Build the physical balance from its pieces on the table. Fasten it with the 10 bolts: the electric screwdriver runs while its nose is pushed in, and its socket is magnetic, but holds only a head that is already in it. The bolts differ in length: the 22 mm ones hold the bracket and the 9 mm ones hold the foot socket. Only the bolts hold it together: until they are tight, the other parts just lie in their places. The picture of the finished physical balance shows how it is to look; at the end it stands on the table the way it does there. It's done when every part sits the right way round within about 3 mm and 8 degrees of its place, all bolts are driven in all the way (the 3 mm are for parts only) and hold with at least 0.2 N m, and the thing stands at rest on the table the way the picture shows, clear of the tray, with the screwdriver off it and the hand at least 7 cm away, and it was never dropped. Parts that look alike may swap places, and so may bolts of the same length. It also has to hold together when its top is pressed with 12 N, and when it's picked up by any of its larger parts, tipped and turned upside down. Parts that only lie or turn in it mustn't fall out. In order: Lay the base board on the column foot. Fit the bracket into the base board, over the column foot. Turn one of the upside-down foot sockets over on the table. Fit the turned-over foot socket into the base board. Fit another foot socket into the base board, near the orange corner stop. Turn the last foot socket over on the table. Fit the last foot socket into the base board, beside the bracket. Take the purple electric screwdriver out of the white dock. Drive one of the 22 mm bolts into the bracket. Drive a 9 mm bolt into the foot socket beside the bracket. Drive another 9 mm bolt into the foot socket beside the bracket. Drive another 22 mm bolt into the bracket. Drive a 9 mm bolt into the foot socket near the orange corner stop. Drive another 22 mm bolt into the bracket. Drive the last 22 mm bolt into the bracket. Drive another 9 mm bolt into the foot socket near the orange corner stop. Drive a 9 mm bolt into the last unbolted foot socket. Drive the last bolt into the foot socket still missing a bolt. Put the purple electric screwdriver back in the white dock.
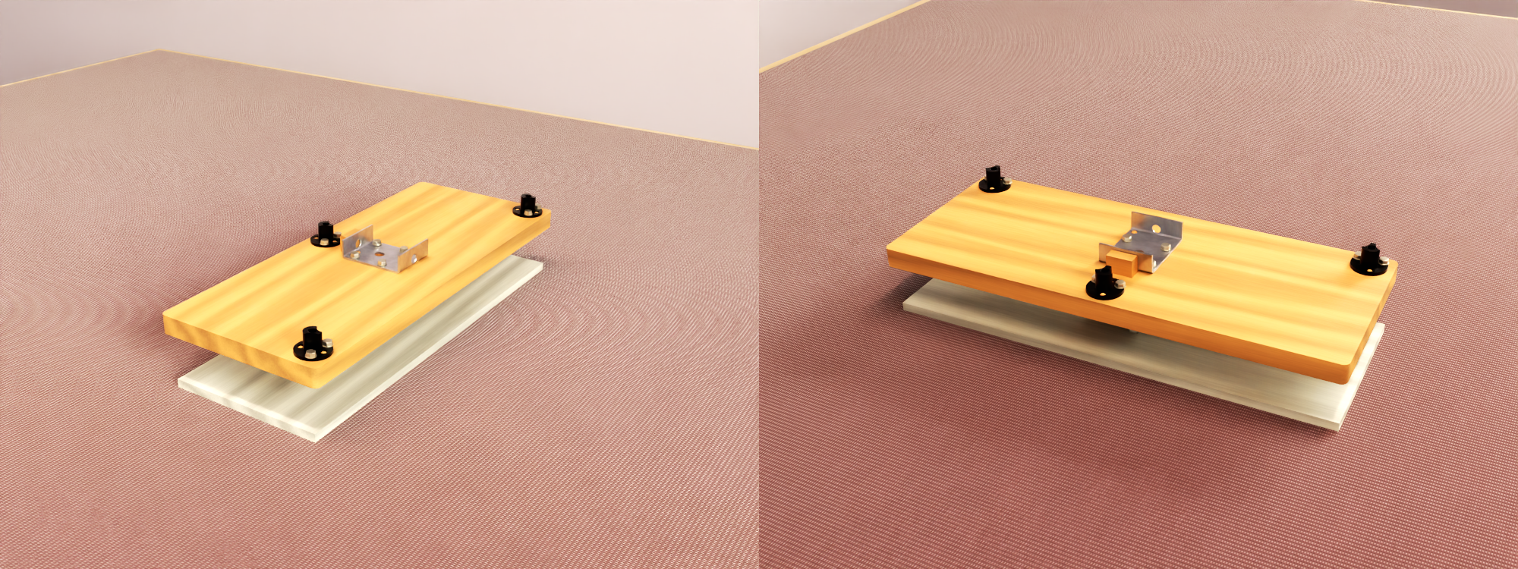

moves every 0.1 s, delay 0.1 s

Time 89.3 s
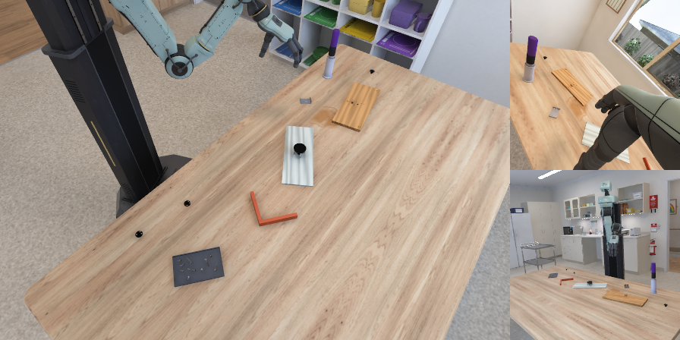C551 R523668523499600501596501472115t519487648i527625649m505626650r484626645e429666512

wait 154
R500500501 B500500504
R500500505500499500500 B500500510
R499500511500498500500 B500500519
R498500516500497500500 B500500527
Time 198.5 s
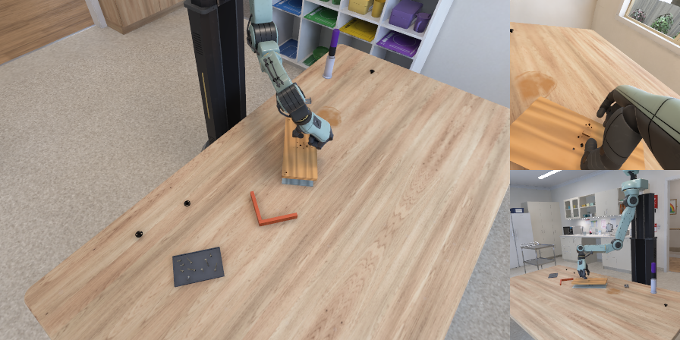C551 R550709457487596526597517485031t521521630i521591632m508553589r487548580e507650526

R500488501
hold
hold
hold
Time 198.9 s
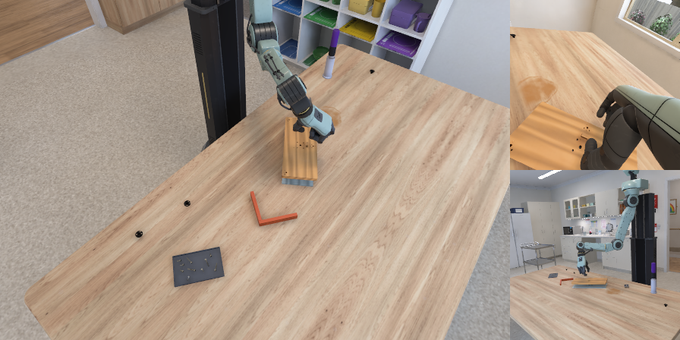C551 R550706457487596526597518485031t521521630i521591632m508553589r487548580e507650526

B499500500
B492500500
B479500500
B467500500
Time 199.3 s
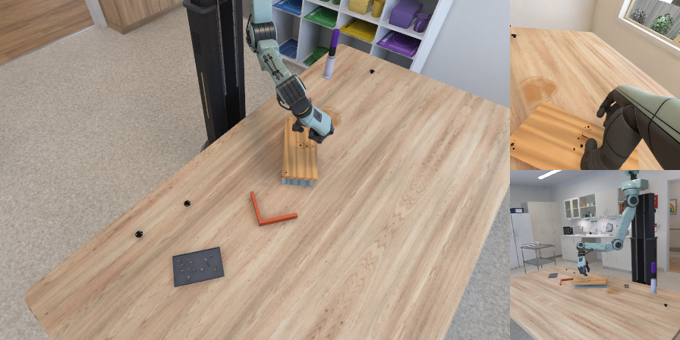C551 R548706459486595526597518485031t521521630i521591632m508553589r487548580e503650528

B457500500
B451500500
B449500500
B451500500
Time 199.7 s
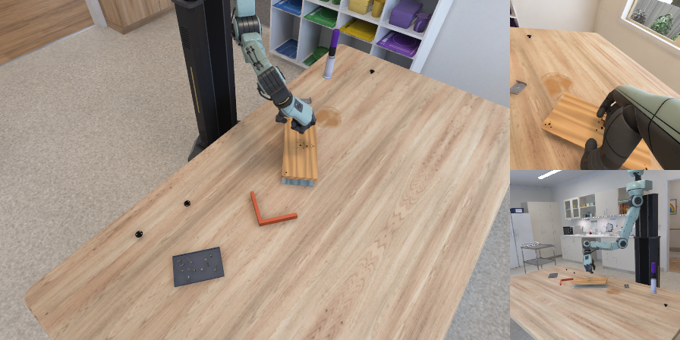C551 R530705473487596526597517485031t521521630i521591632m508553589r487548580e487650541

B458500500
B468500500
B480500500
B493500501
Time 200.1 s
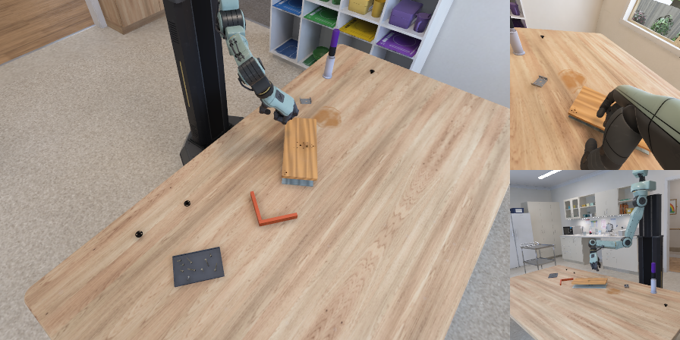C551 R519705482487596526597517485031t521521630i521591632m508553589r487548580e476650551

R505502500 B500500508
R510502503501498501500 B501500518
R514500508500496501500 B500500529
R515498512500496500500 B500500539
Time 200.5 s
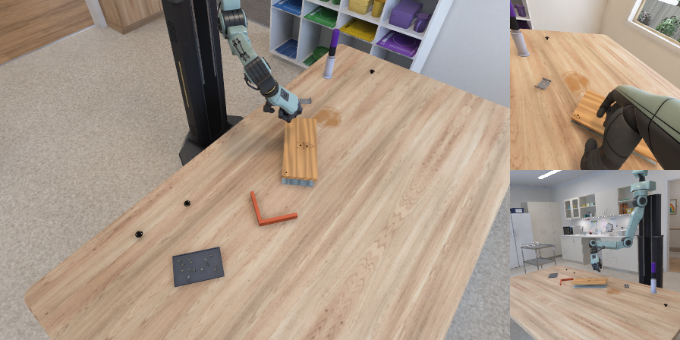C551 R528706487484595525598518493031t521521630i521591632m508553589r487548580e480650552

R516499514500496500500 B500500548
R516500512500496500500 B500500554
R514501510500497500500 B500500558
R509500508500497500500 B500500561
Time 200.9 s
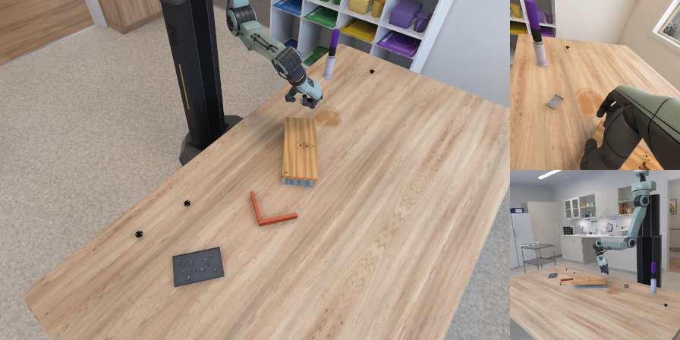C551 R551706507479595521597518514031t521521630i521591632m508553589r487548580e489651559

R505500506 B500500561
R502499504 B500500559
R499500500 B500500555
R497500495500501499500 B500500550
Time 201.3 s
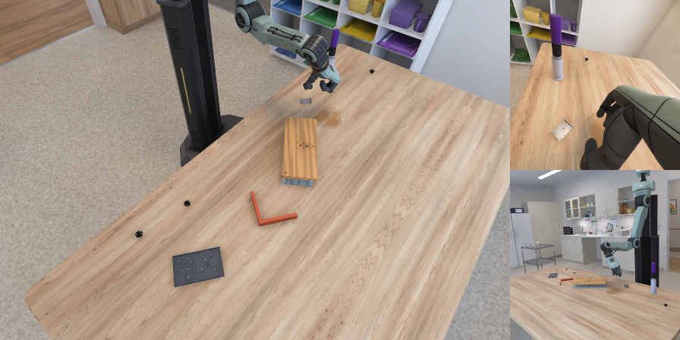C551 R567706529475595516592518533031t521521630i521591632m508553589r487548580e496651567

R495500491500502499500 B500500541
R493500488500503500500 B500500532
R491500485500504500500 B500500521
R490500482500504500500 B500500510
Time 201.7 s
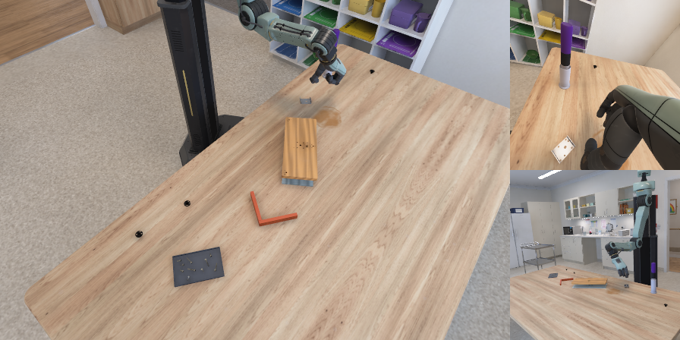C551 R571706536475596515590518539031t521521630i521591632m508553589r487548580e498650570

R489500481500504500500
R490500484500504500500
R493500490500503500500
R497500496
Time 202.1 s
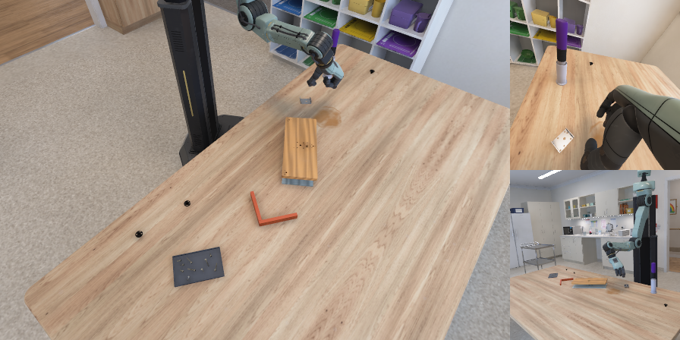C551 R567706529476596517592518534031t521521630i521591632m508553589r487548580e496650569

R499500498
hold
hold
hold
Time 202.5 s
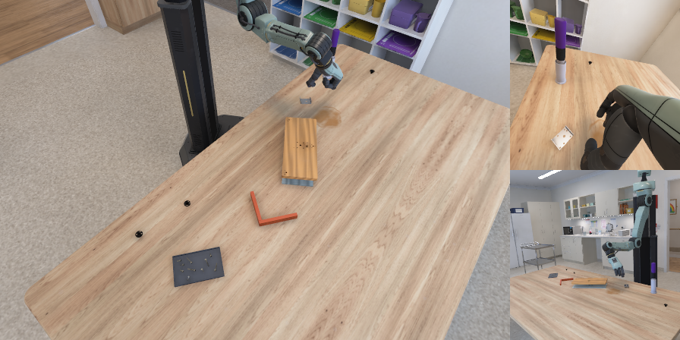C551 R567706529476596516592518534031t521521630i521591632m508553589r487548580e497650568

hold
hold
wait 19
R499501500500501500500t501503498i501498498
R495506500500503498500t501506498i501495498
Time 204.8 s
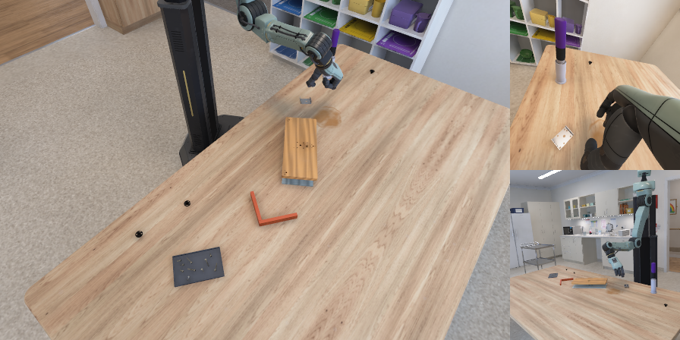C551 R567706529476596516592518534031t521521630i521591632m508553589r487548580e496650568

R490510501499506497500t501509499i501492499
R487514502498508496500t501510500i501490500
R485517502498509495500i501489500
R483520502498510495500t500507500i501495500
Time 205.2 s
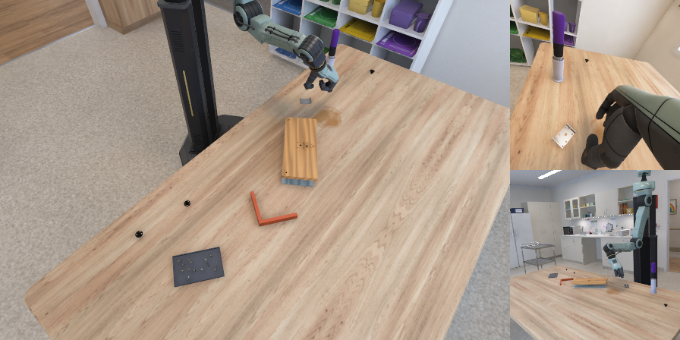C551 R563711529482597517596514524016t522532629i523581631m508553589r487548580e489654575

R482522502498512494500t500506500i501495500
R481524502498513494500t500498500i500498500
R480523503498512494500t500499498i501492497m500500498r500500498
R482520503498510495500t501507495i502487494m500500496r500500496
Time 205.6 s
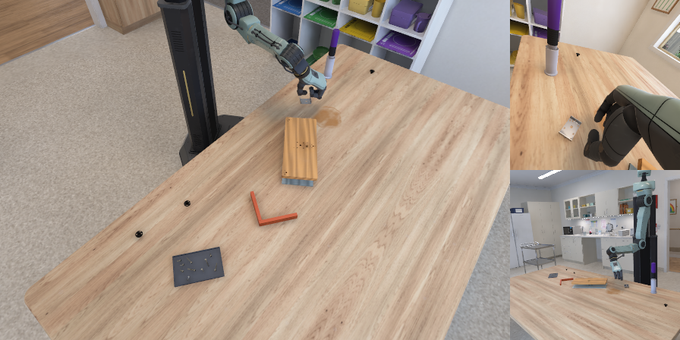C551 R556721530494598517600505506009t522536629i524575631m508553589r487548580e479657585

R485518502498509496500t501515493i503484492
R489515502498508496500t501512495i502490495m500500496r500500496
R491512502499506497500t499496504i498510505m500500503r500500503
R495506501m500500503
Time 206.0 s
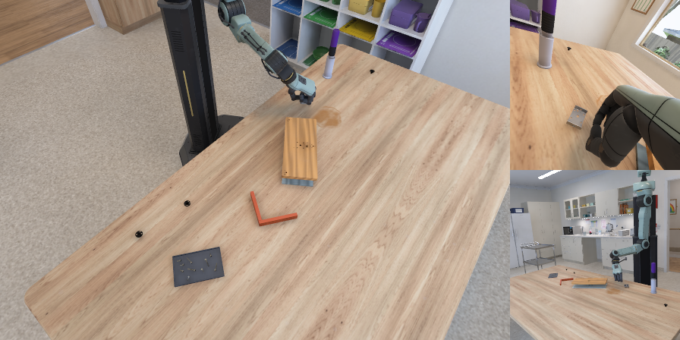C551 R550728531502599515600499492000t523546624i526562625m508553584r487548575e473657592

R499502500
Rm500500502
Rr500500501
hold
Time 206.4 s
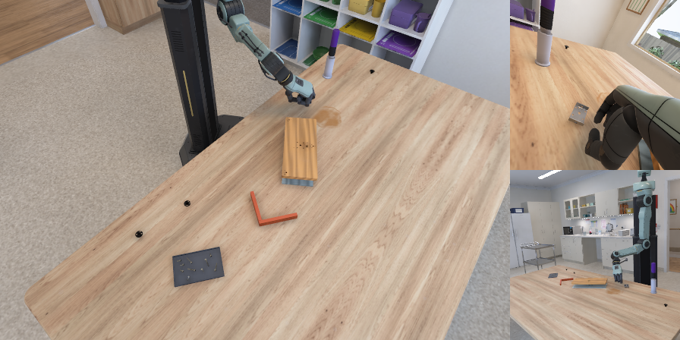C551 R549729531503599515600498491005t522539629i524573630m508553589r487548579e473657593

hold
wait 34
R500500501
R501501507
R501502513499501500500
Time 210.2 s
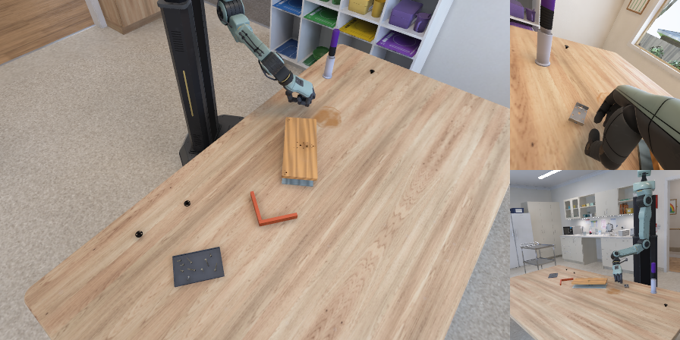C551 R549729531503599515600498491005t522539629i524573630m508552589r487548580e473657593

R502503517
R503503518500501500500
R503503515
R502504511
